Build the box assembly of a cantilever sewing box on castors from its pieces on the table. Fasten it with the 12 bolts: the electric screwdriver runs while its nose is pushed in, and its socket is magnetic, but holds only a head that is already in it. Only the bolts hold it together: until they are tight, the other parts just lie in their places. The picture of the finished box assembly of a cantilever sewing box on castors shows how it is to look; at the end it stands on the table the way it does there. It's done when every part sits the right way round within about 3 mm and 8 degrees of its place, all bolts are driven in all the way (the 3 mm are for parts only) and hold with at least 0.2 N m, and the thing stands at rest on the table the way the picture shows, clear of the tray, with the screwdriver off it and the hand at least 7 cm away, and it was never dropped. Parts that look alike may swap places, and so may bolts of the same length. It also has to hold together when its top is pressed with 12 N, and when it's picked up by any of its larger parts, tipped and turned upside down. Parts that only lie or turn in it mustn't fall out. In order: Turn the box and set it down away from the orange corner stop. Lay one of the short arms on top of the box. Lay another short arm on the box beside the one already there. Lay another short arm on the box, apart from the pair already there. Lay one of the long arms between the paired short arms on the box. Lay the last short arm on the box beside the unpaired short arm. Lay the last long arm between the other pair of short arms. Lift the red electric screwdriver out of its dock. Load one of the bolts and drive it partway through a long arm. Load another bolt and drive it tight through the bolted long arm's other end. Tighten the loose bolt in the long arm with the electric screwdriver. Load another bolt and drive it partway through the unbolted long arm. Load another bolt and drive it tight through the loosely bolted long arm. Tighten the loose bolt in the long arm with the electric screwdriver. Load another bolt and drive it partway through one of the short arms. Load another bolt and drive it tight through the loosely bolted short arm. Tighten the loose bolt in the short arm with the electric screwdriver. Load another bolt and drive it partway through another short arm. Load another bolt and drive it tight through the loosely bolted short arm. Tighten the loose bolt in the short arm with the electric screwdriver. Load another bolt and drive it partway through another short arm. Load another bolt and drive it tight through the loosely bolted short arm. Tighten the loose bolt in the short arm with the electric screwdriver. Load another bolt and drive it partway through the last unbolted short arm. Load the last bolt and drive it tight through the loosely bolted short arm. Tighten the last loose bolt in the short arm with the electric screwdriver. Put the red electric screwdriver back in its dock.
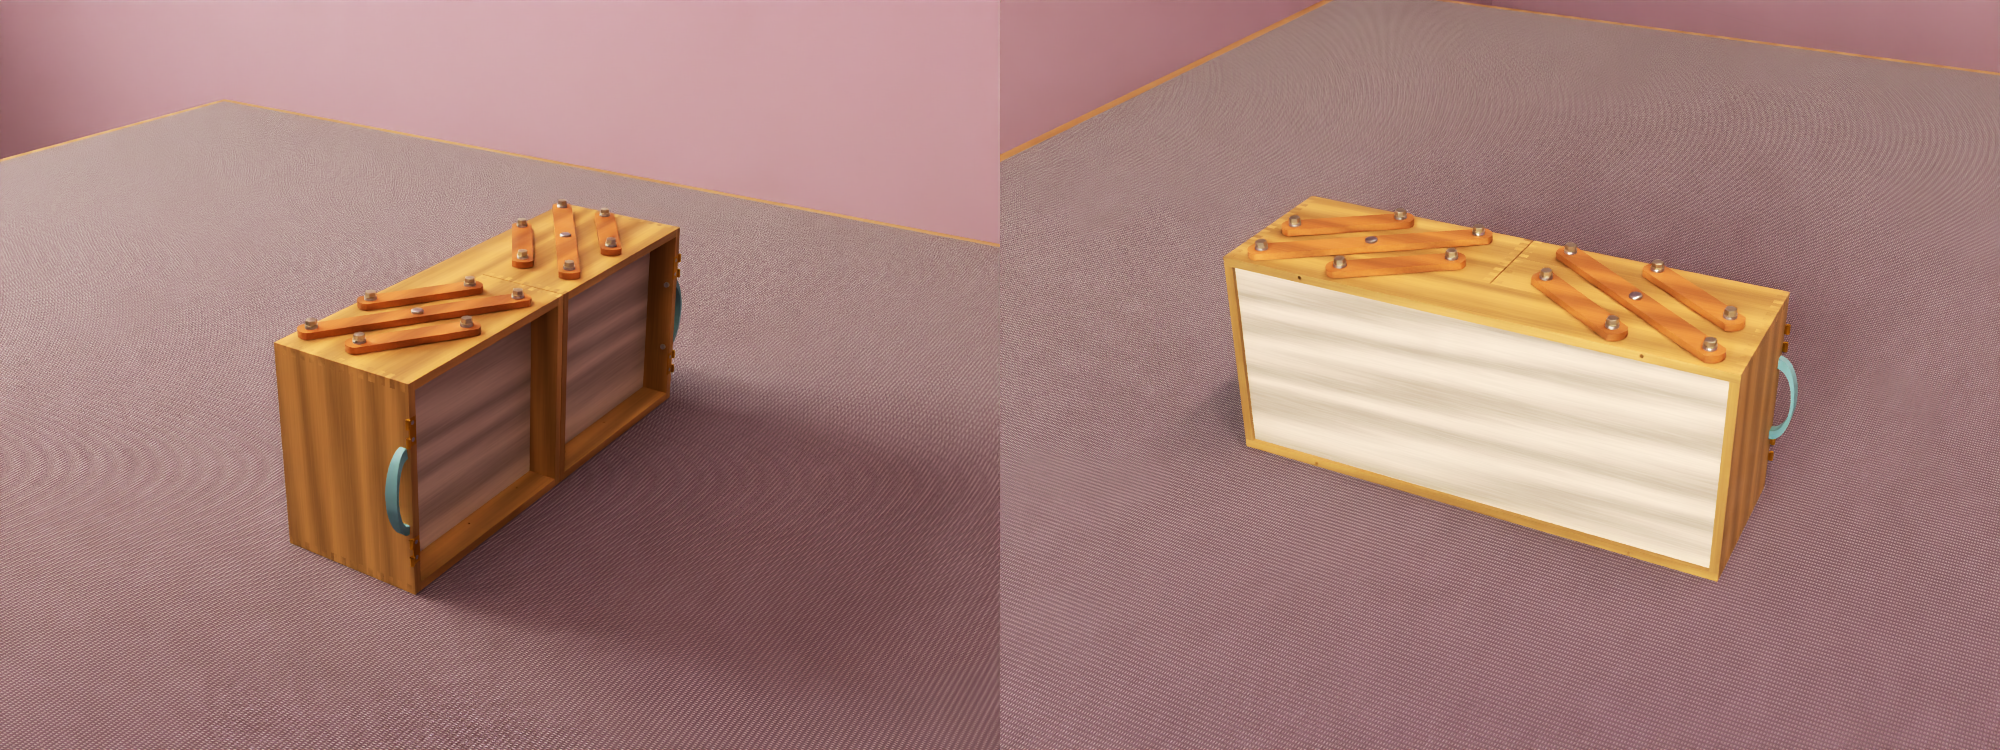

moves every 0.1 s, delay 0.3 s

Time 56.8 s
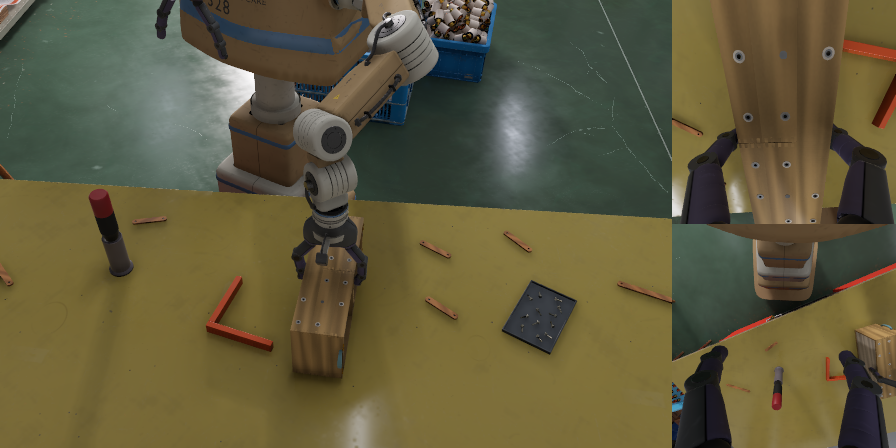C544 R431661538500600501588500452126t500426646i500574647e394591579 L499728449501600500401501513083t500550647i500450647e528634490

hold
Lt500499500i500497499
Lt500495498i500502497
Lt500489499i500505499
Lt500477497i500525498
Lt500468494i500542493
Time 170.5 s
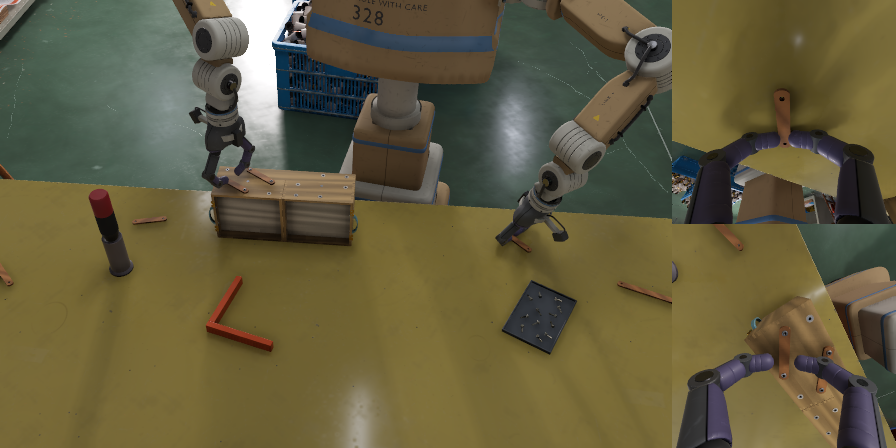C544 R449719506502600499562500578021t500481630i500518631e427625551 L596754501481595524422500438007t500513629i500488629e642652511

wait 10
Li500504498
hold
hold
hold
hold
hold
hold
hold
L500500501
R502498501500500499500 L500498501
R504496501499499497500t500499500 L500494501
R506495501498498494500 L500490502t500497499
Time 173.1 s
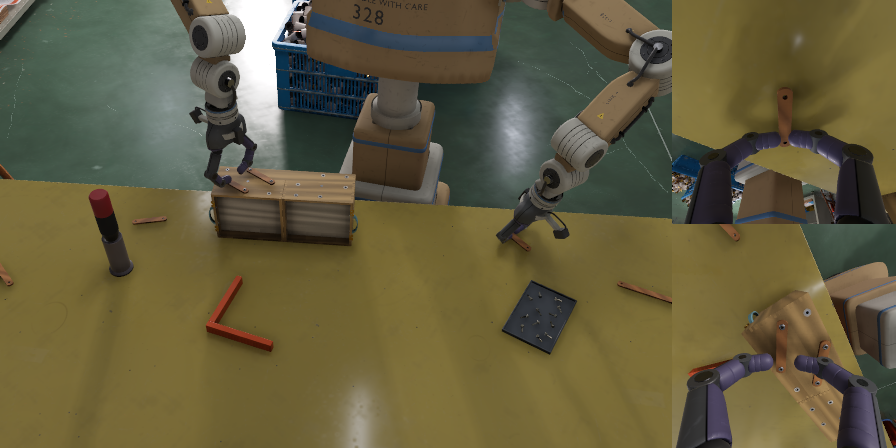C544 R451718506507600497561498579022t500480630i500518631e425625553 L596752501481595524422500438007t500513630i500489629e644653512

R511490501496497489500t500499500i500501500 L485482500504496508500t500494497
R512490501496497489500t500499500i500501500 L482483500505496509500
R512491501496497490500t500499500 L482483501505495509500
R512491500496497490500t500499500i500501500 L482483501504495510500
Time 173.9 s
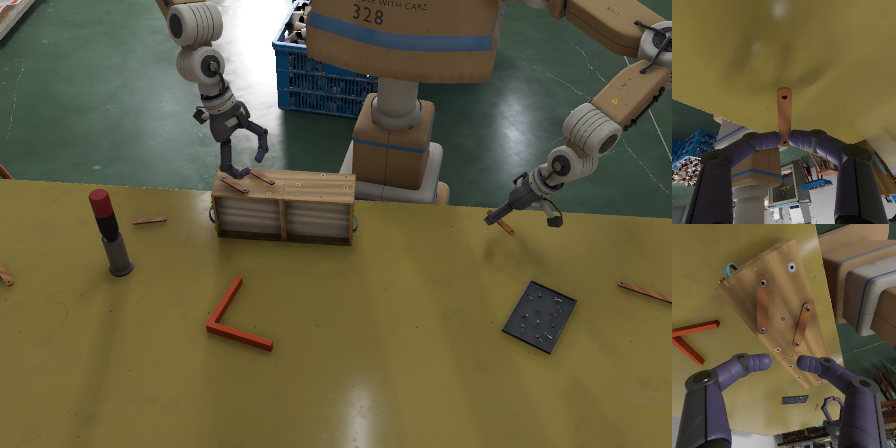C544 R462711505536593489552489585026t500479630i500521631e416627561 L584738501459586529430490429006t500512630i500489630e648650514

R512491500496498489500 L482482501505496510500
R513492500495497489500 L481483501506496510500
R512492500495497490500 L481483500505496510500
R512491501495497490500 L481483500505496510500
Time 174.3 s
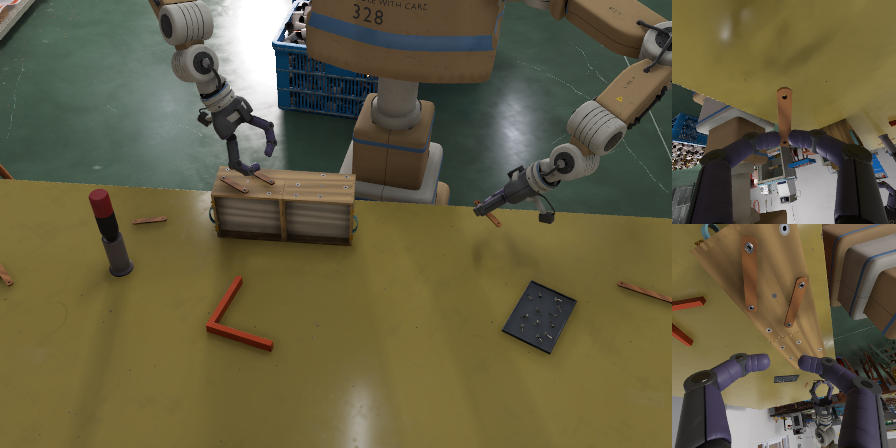C544 R467708505550585486547486587029t500477630i500523631e412630565 L576731501445577532436486424006t500512630i500489630e649651515

R512491502495498489500 L482483501506496510500
R512491501495498489500 L482483502506496510500
R511491501495498490500 L482484502505496509500
R512490501495498490500 L482483501505496510500
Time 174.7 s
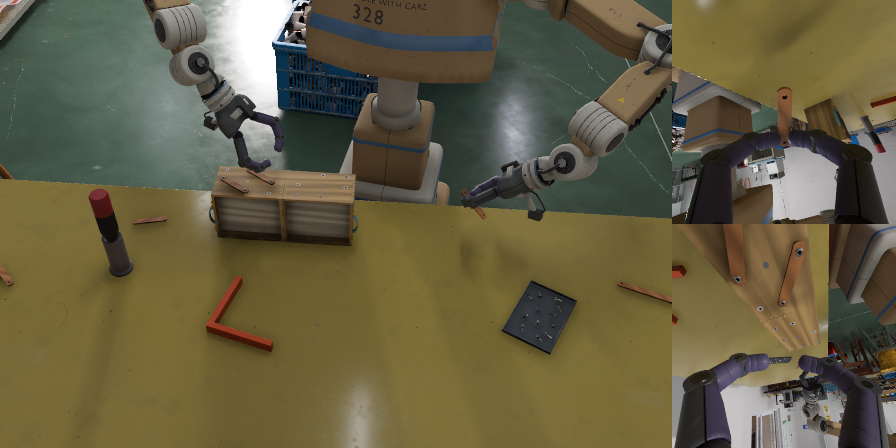C544 R473704504563576483541486590030t500477630i500523631e409634568 L568724500433566534443483420006t500512630i500489630e649652516

R512491501495498489500 L483483501506496510500
R512492501495498489500 L483483501506496510500
R511491500494498490500 L482483501506497510500
R512491500494498490500 L482483501506497510500
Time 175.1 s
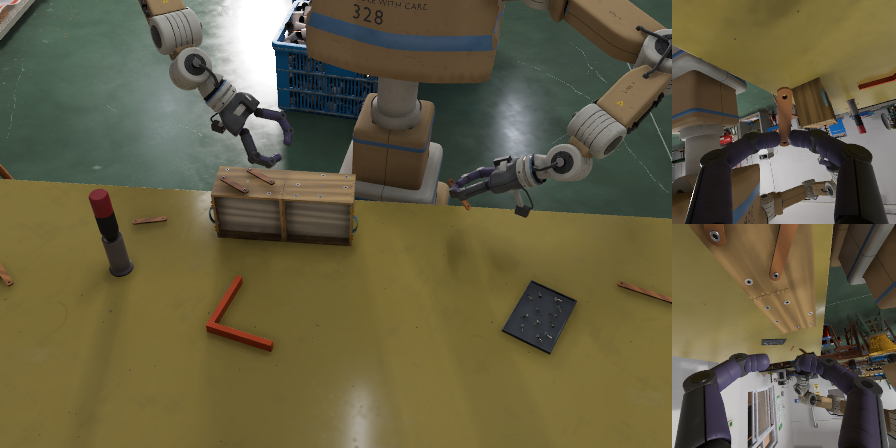C544 R478701504574565481536486592030t500477630i500523631e407638571 L560717500423554534450482415006t500512630i500489630e650655517

R512492500495499490500 L482484501506496509500
R512493501495499489500 L482484501506496509500
R512492501494499489500 L481484501506497510500
R512492501494499490500 L481484501506497510500
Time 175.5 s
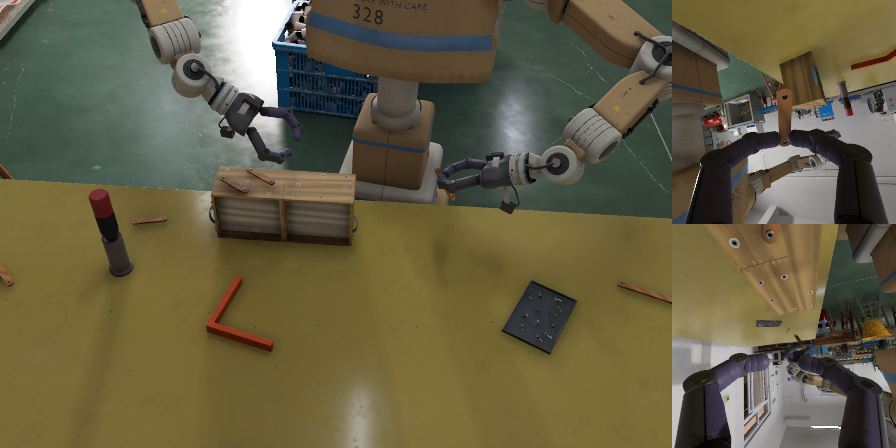C544 R483697504583552479532488594030t500477630i500523631e406643572 L552710500415540535456483412006t500512630i500489630e649659517

R512492500494499490500e502510498 L481484501506497510500t500494496
R513491500494499490500 L481484502506497510500
R513491500494499490500 L481485501506497510500
R513492500495499490500 L482485501506497510500
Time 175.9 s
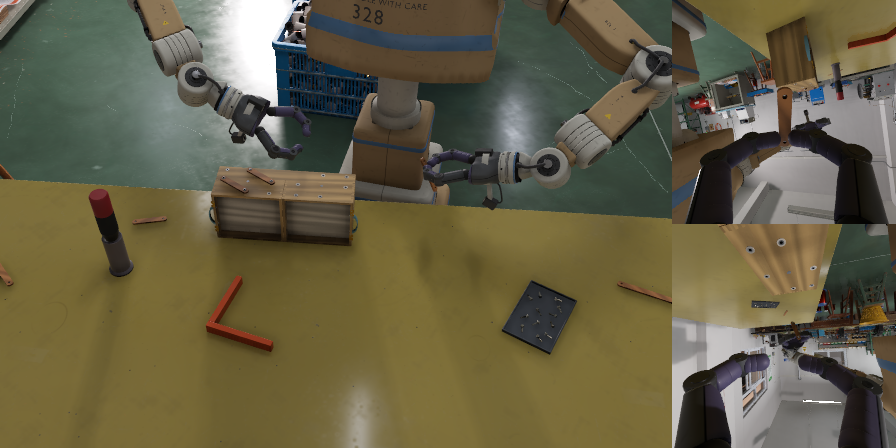C544 R488694504590537477528491595030t500477630i500523631e405648574 L544704500409525533462486408006t500512630i500489630e647663517

R512492500495499490500 L482483501506497510500
R513492501494499489500 L481483502506498510500
R513492501494500490500 L481484502506498509500
R513492500494500490500 L481484501506498509500
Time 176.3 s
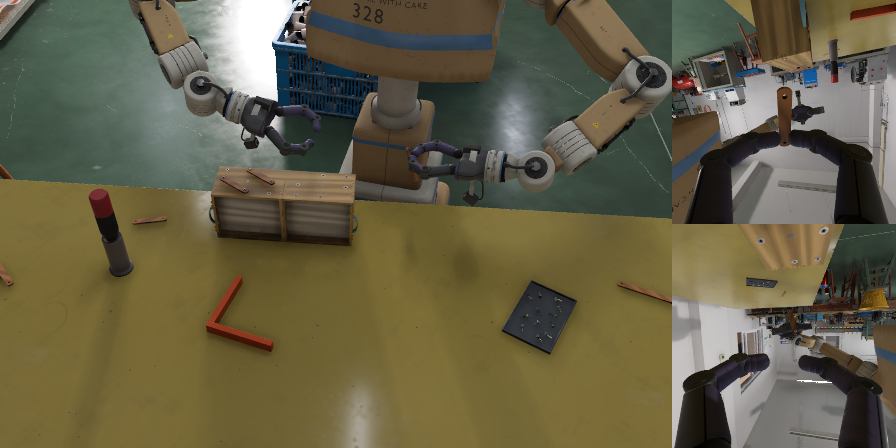C544 R494690503595522476526494596030t500477630i500523631e406652573 L536697499405509531468489406006t500512630i500489630e644669518

R514493500495500491500 L482484500506497510500
R516495499496500493500 L481484502506498510500i500507496
R517496497497500496500 L482484503506498510500e485514500
R518497497 L482483502506498510500
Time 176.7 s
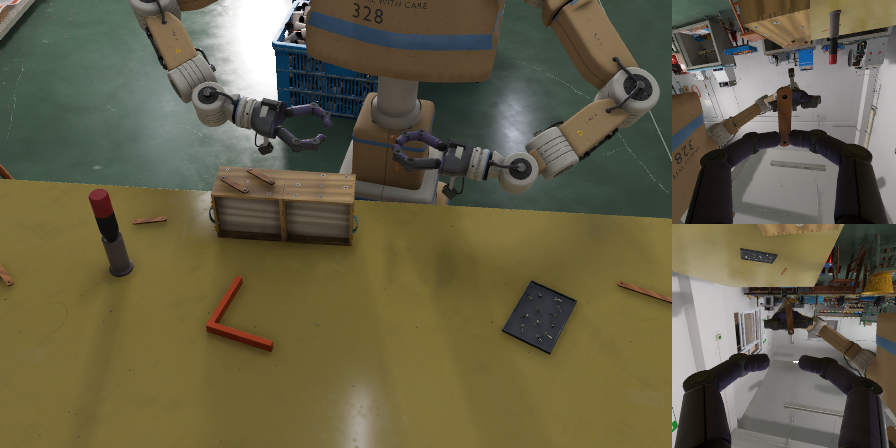C544 R499687503597507476524499597030t500477630i500523631e408659572 L527690499405493529471493404006t500512630i500489630e639675518

R518498497500500499500 L484484501506498509500
R517498497 L486485501505499508500
R514498497 L490490502504499506500
R510498498 L494493502
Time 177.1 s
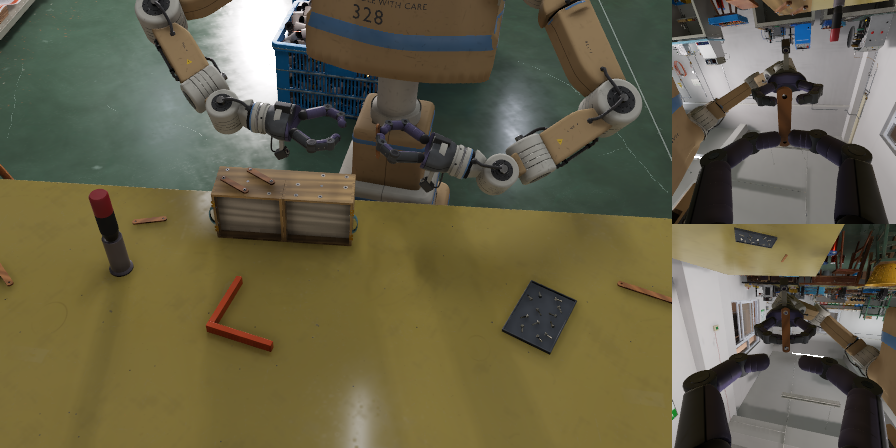C544 R506686502597501476524500597030t500477630i500523631e411663569 L519683499406478525475497403006t500512630i500489630e633681518

R506498500 L497496501501499501500
hold
R501499501
hold
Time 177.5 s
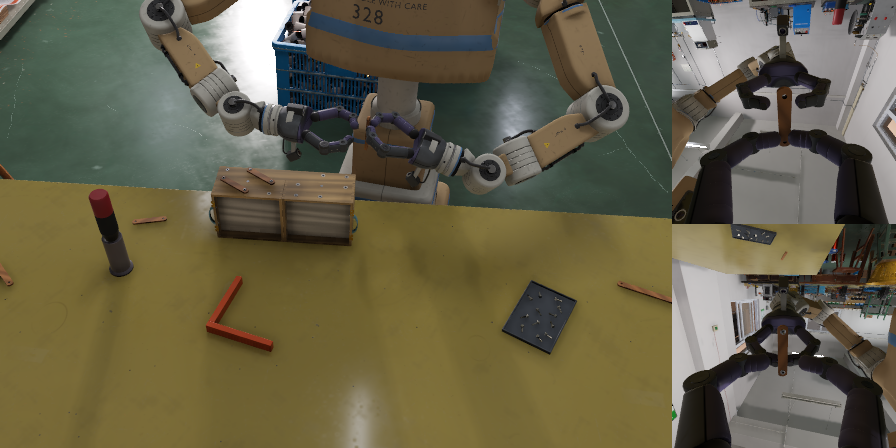C544 R512686500597500476524500597030t500477630i500523631e414665566 L516680499407470523476500403006t500512630i500489630e629685519

hold
Li500507497
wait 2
Li500508496
hold
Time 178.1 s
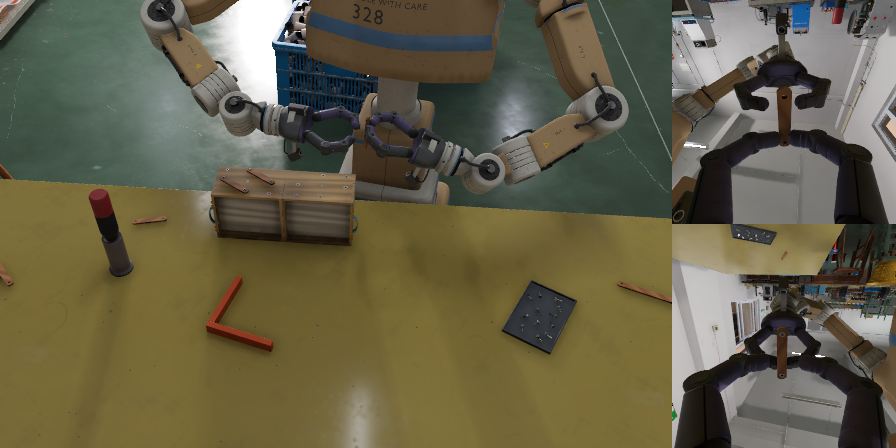C544 R512686500597500476524500597030t500477630i500523631e414665566 L515680499407470523476500403006t500512630i500489630e628685519

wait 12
Lt500495497
hold
Li500509495
hold
hold
hold
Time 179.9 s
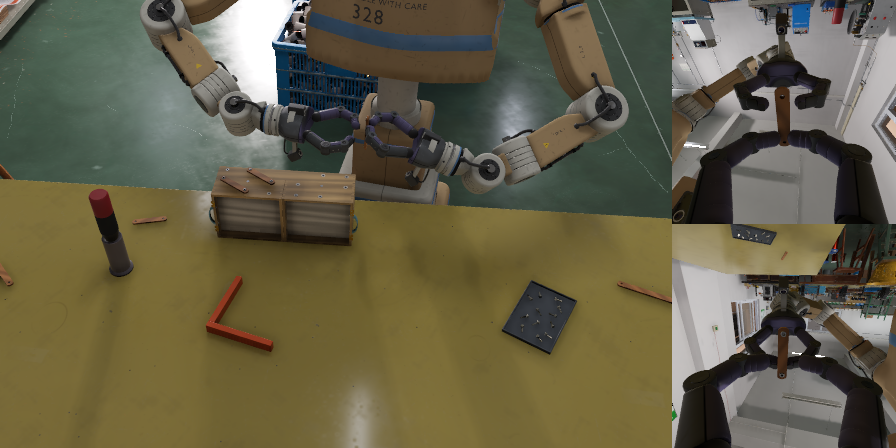C544 R512686500597500476524500597030t500477630i500523631e414665566 L515680499407470523476500403006t500512630i500489630e628685519

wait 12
R502498501500502500500
R503498501500503501500t500501500i500498499
R505498500499503502500t500503499i500495498
R507498499499503502500
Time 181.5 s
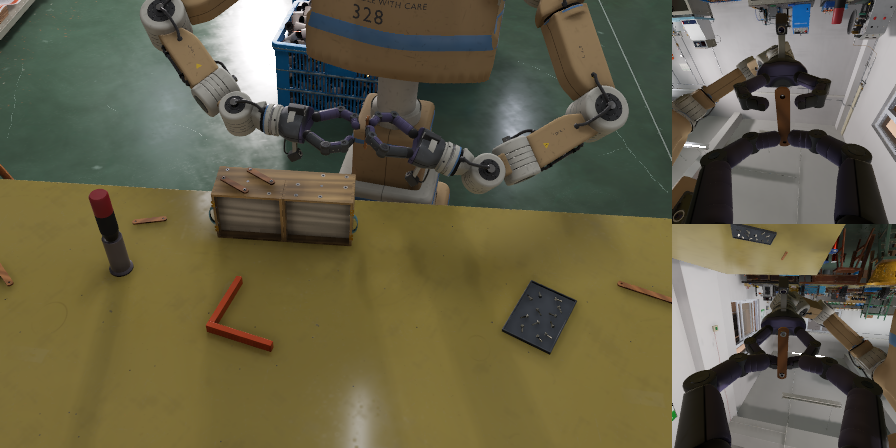C544 R512686500597500476524500597030t500477630i500523631e414665566 L515680499407470523476500403006t500512630i500489630e628685519

R509499498500503502500t500503499i500496498
R510499498e505498492
R511499498t500502500i500498500
R511499498
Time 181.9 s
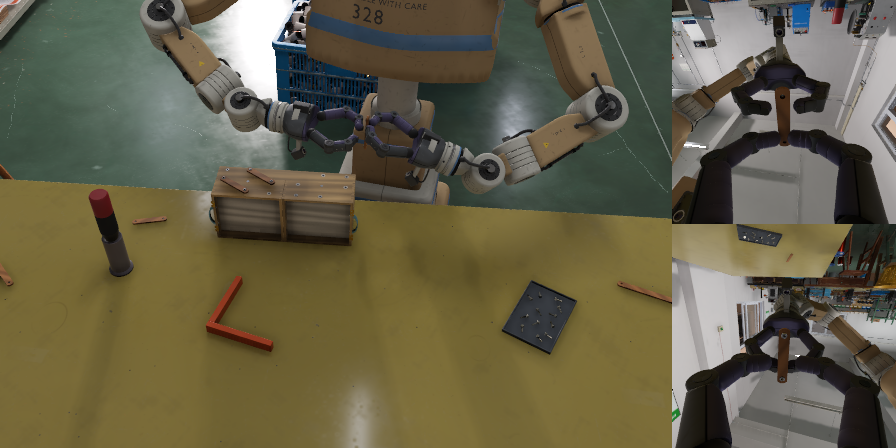C544 R514686499596502471529501596023t500479629i500519629e414665566 L515680499407470523476500403006t500512630i500489630e628685519

R507499499t500502500i500498500 Li500509494
R503499500t500502500i500497500
Rt500500501i500502502
Rt500499501i500502502
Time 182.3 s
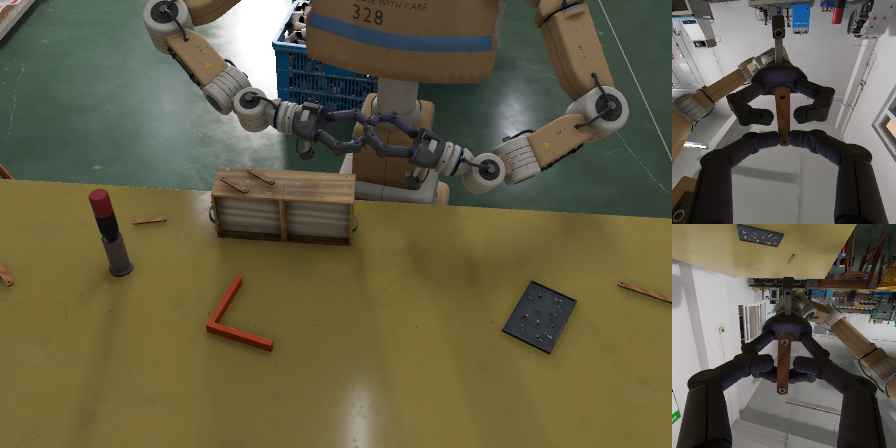C544 R518686498595503470530501596019t500481629i500517629e416664563 L515680499407470523476500403006t500512630i500489630e628686519

Rt500499501i500501501 Li500508495
Rt500502500i500496499
Rt500503499 Li500508496
Rt500503499i500495498
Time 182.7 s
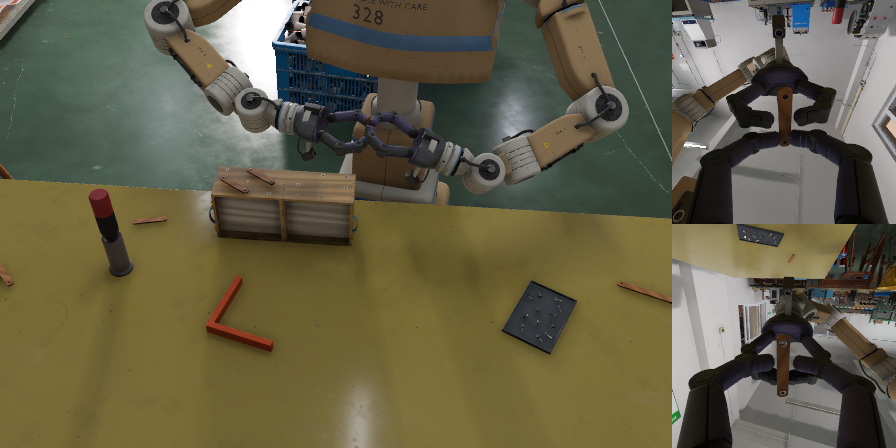C544 R518686498595503470530501596019t500482630i500517630e417665562 L515680499407470523476500403006t500512631i500489629e628686519

R501498501t500503499i500496499
Ri500497499
Rt500502499i500497499
Rt500502499
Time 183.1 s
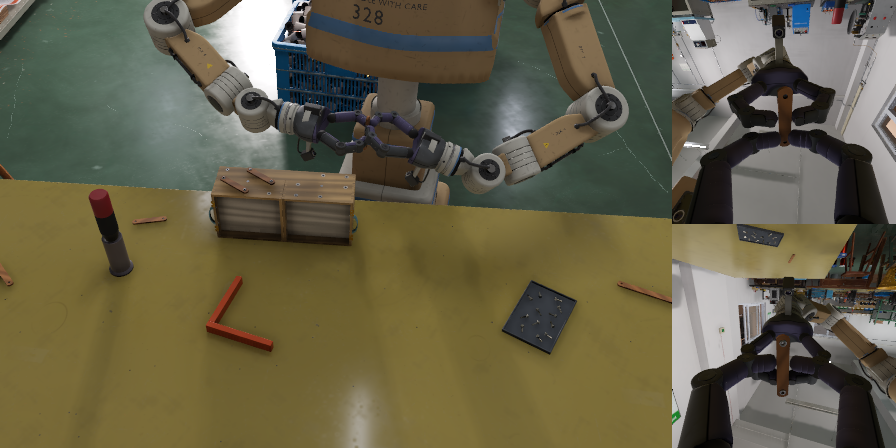C544 R518686498595503470530501595012t500484629i500513629e417665562 L515680499407470523476500403006t500512631i500489629e628686519

Rt500503499i500497499
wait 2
Ri500497499
hold
Ri500496499
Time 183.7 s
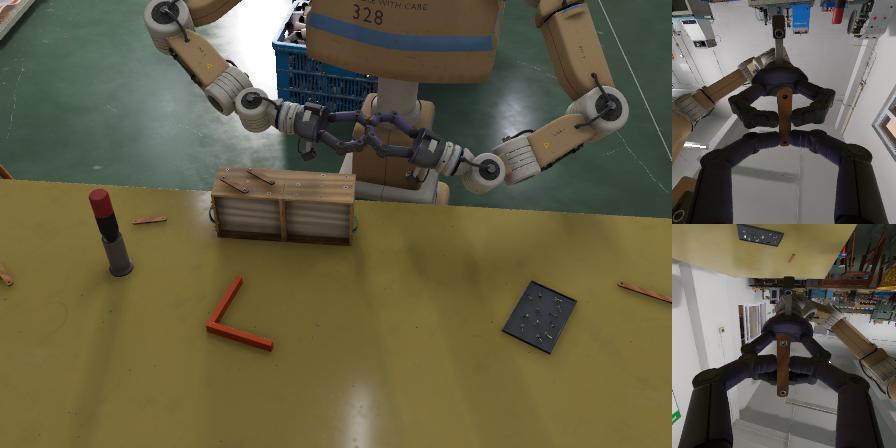C544 R519686498595503470530501595009t500486629i500512629e417665562 L515680499407470523476500403006t500512630i500489630e628686519

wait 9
Lt500494496
hold
hold
hold
hold
hold
hold
Li500507496
hold
hold
Rt500503500i500496498
hold
hold
hold
hold
Lt500497498i500504498
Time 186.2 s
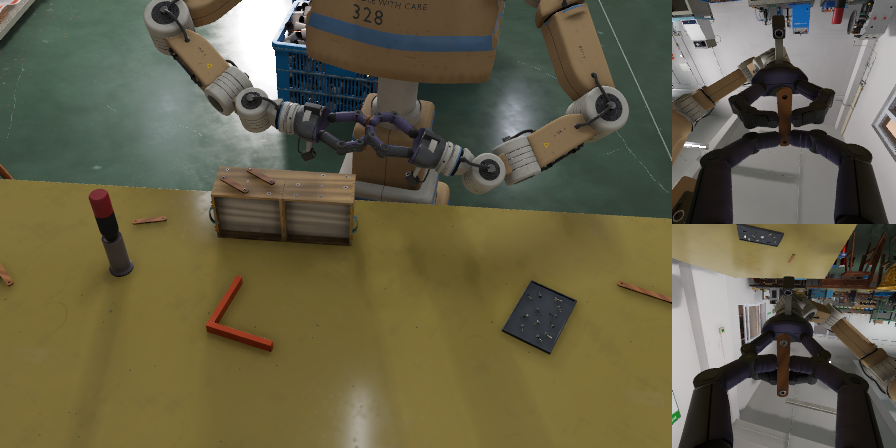C544 R519686498595503470530501596009t500486630i500511629e417665562 L515680499407470523476500403006t500512630i500489630e628686519

Lt500499500i500501500
Lt500502500i500498500
Rt500503498
Lt500502500
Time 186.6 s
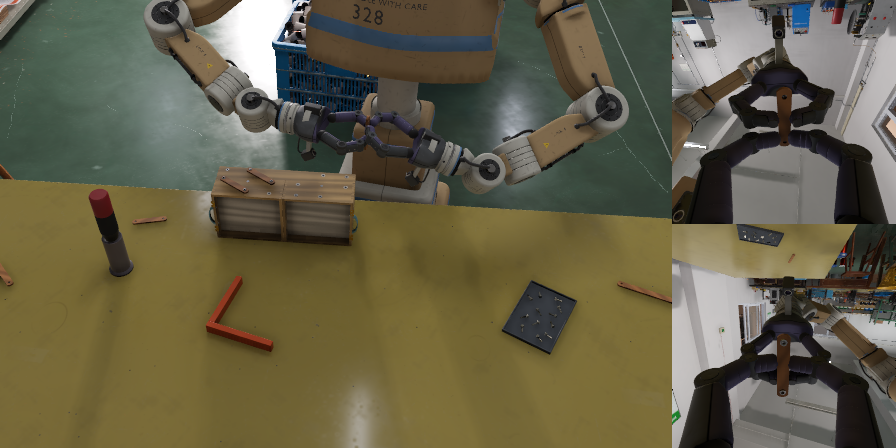C544 R519686498595503470530501595009t500486630i500511629e417665562 L515680499407470523476500403006t500512630i500489630e628686519

Lt500502500
Lt500505500i500495501
Li500495501
Li500495501
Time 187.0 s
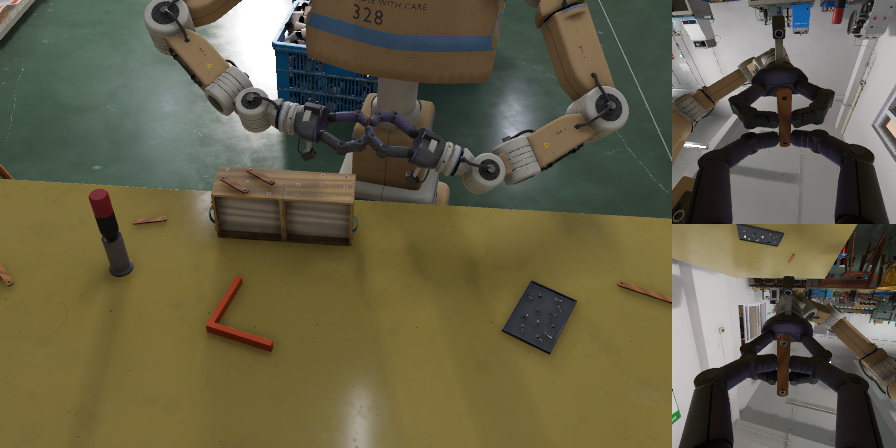C544 R519686498595503470530501595009t500487630i500511629e417665562 L515680499407470523476500403010t500514630i500487630e628686519

hold
hold
hold
L502499501t500502500i500497500
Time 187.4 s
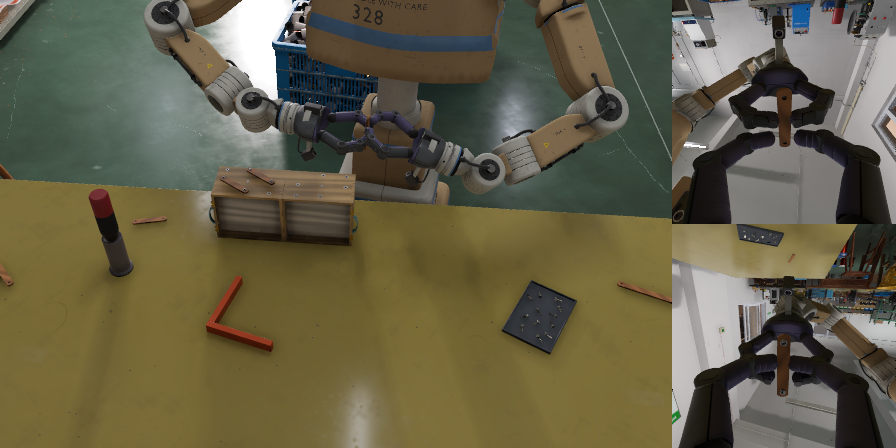C544 R519686498595503470530501596009t500487630i500512629e417665562 L515680499407470523476500403019t500519630i500482631e628686519

L504500501
R500499502 L508501499t500502500
R499500502500500501500 L514503497
R498501502499500504500 L521506496
R497502503499500506500 L527508494499500499500
R496503503498500509500 L532510492498500496500t500501500
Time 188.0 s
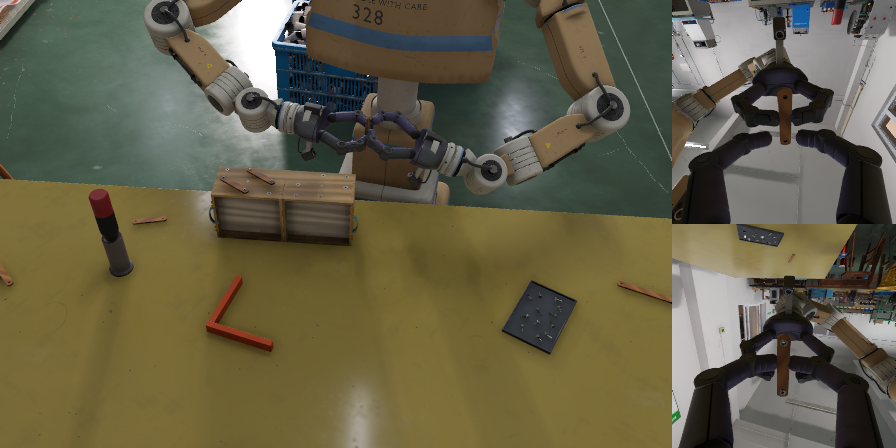C544 R519686498595503470530501596009t500487630i500512629e417665562 L517680499407470523476500403024t500521630i500480631e629685519

R494504503498499511500 L535512491496499491500
R492504503498499512500 L538514491494499486500
R492505504498499513500 L542516490493499482500
R492505504498498513500 L546517488492499480500t500501500i500499500
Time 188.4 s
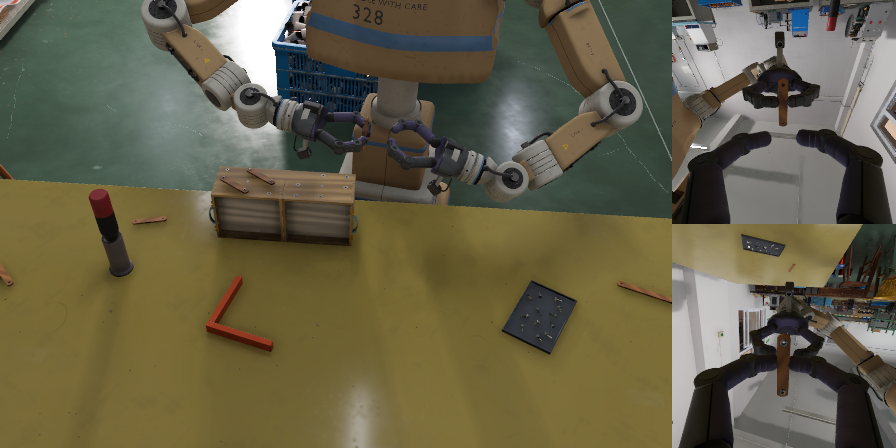C544 R517688499595510470530505595009t500487630i500512629e415662563 L528684496406473523477500403025t500521630i500479631e637683521

R492505504498498513500 L547518487491499478500
R491504504498498513500 L547518487491499478500
R491505504499498513500 L547518488491499478500i500499500
R492505504499498513500i500496499 L546518488491500477500
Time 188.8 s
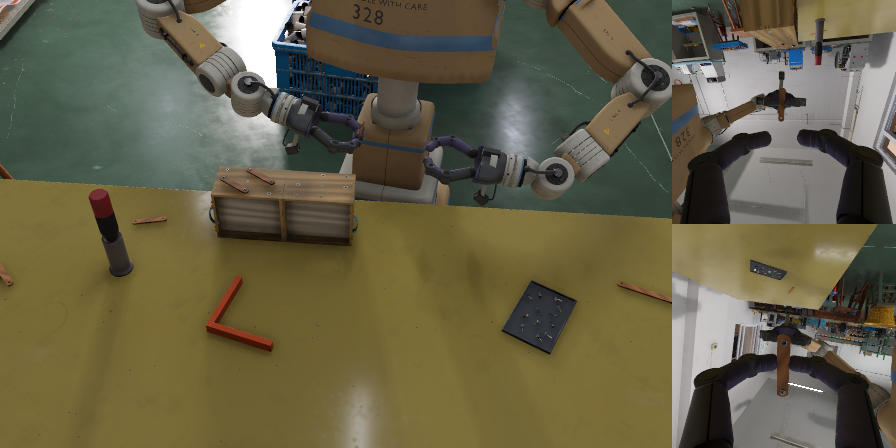C544 R514691500592526471526513596009t500487630i500511629e414655563 L545692492402498522479496402026t500522630i500479631e650671523

R493505505498497512500 L545518488491500477500
R492505504498497512500 L544518487491501477500
R492506504499497512500 L543518488492501477500
R492506504499497513500 L544519487492501476500
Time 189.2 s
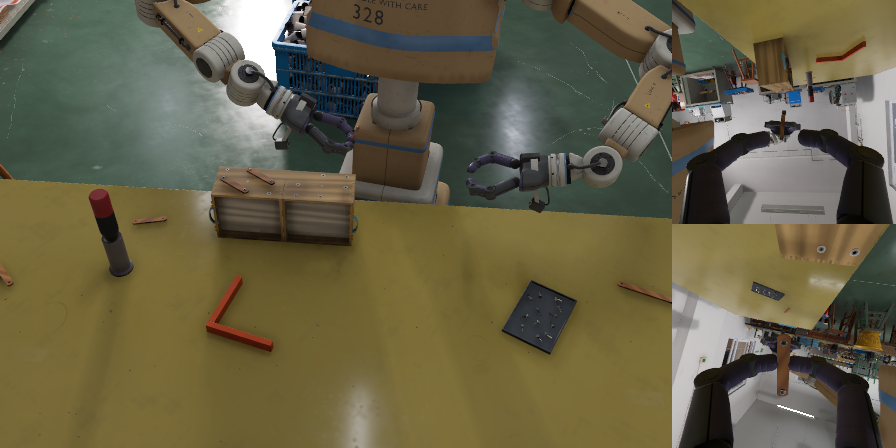C544 R510694501587541473521520596009t500487630i500512629e413648562 L565701486406530518479492403028t500523630i500478631e658657525

R492506505499497513500 L546520487491501476500
R493506505499496513500e508481492 L546521488491501476500
R493505504499496513500i500495498 L545520489492501476500e494486493
R493505504500496512500 L544520490493502476500
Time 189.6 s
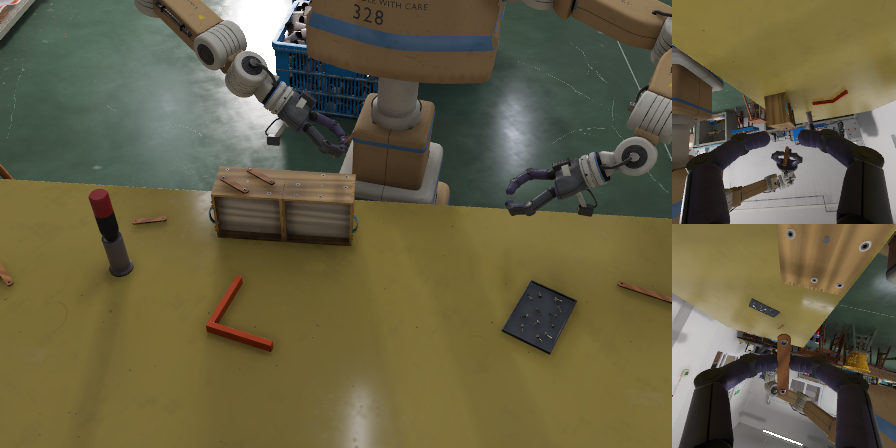C544 R507697502580555475513525596009t500487630i500512630e414642561 L584710481421559513475488404028t500523630i500478631e659649524

R492504503500496512500 L544520489492502476500
R492507505500496512500 L545523490493502475500
R493505505499496512500 L544520490493502476500
R494505505500495512500 L542519489493502476500
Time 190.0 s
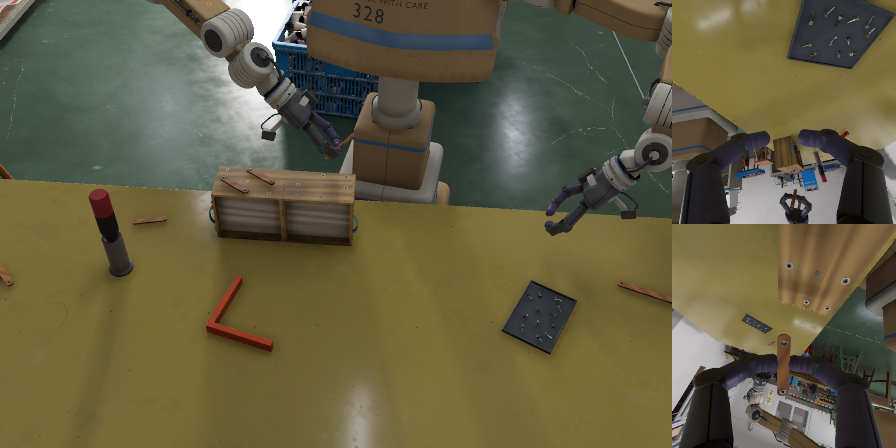C544 R504700503570568478503528596009t500487630i500512630e417634558 L604719476444583506470487406028t500523630i500478631e658643523

R493505504500495512500 L541519488493501476500
R493506503500495512500 L542520488493501476500
R493506503501495512500 L544521489493502475500
R493506504501495512500 L543521490494502476500
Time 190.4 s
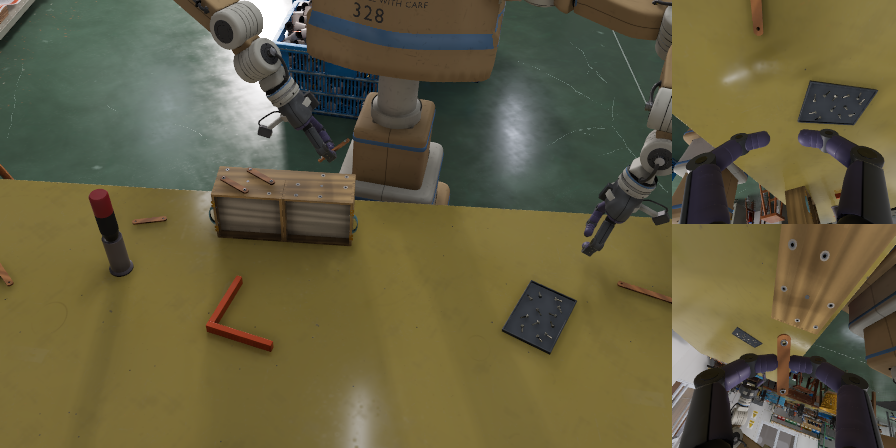C544 R501703505559579482492528596009t500487630i500512630e421629555 L624729472474597499464490407028t500523630i500478631e657642521

R492506505501495512500 L540522491494502478500
R492506505501495512500 L533521492495502481500
R492505504501495512500 L523520494496501486500
R492506504501494512500 L513517495497501491500
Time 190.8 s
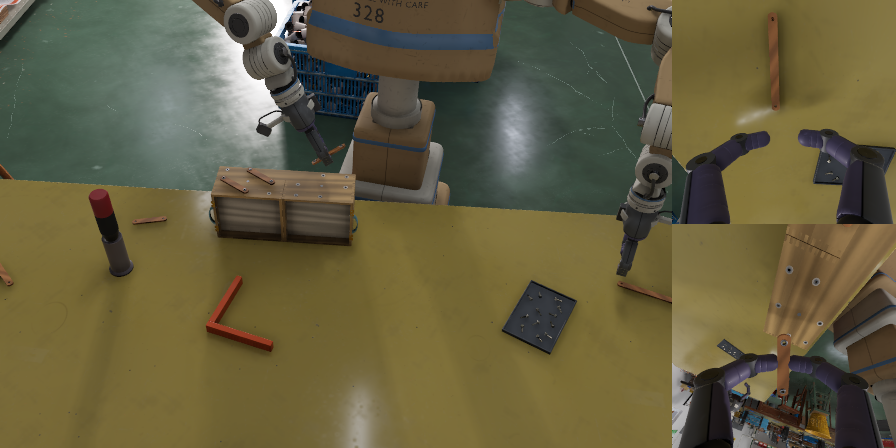C544 R498706506546588486480525595009t500487630i500512630e427624551 L644738467507599492459496409028t500523630i500478631e654644519

R492506504502494512500 L505514498498501495500
R493506504502494511500 L500508501
R493506504502495511500 L499504502
R493506505502495511500i500495497
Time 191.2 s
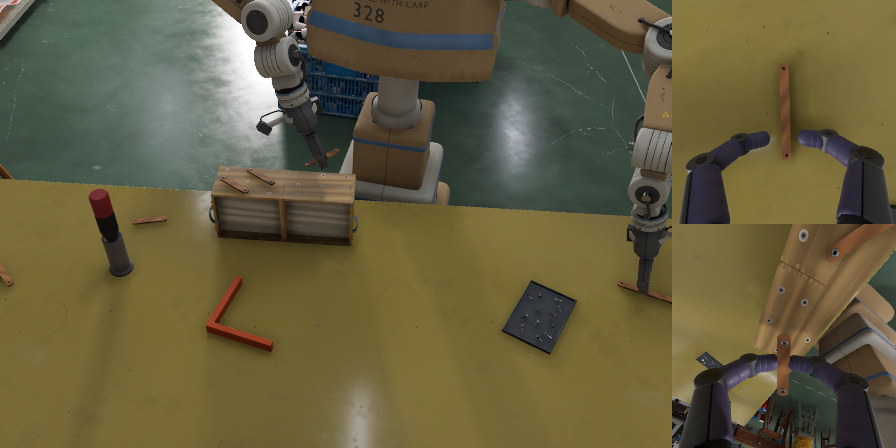C544 R494710507531595490469520593009t500487630i500512630e434620548 L656747464526596488457500410028t500523630i500478631e650649516

R492506504502494511500
R493507504503494511500
R494508504503495509500i500496498
R495508504502496508500
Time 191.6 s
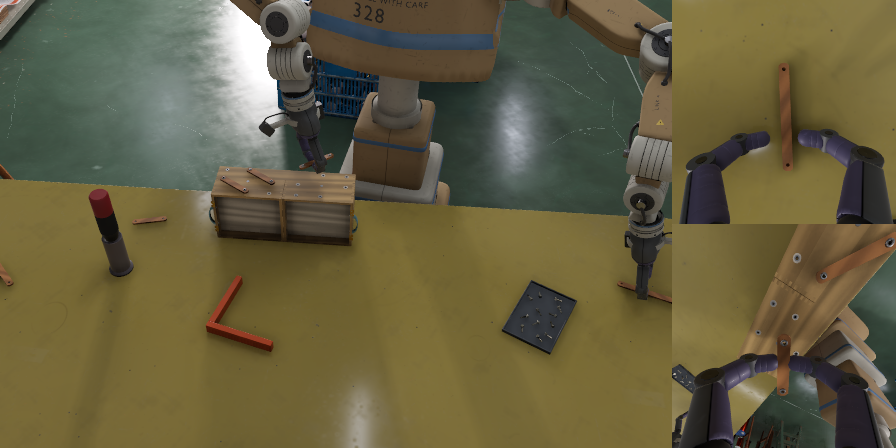C544 R491713508516599495459511591009t500487630i500512630e442618544 L656750464528595487457500410028t500523630i500478631e649651515

R496508503501497505500
R498507502500499503500
R499505502
R499502502
